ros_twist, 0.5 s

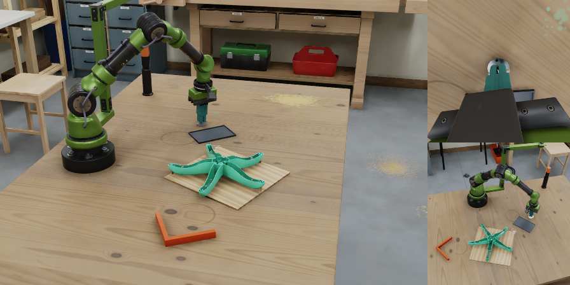R 276 375 27, -8 8 -99, 70 72 0, 2. Camera 788 -1380 809, -23 87 -44, 97 25 -1

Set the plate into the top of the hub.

twist: {linear: {x: -0.001, y: 0.000, z: -0.015}, angular: {x: 0.00, y: 0.00, z: 0.00}}
gripper: {position: 0.013}
